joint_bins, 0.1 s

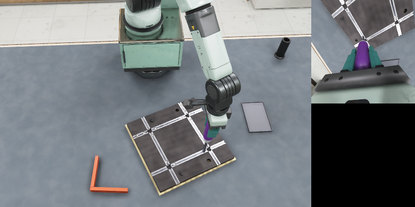R joints -20 43 5 94 -5 43 -64, 480 181 187, 0 0 -100, -100 -4 0, 34. Camera 1001 -31 1071, -58 3 -81, 5 100 0

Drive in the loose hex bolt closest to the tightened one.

128 128 128 128 128 128 128 66
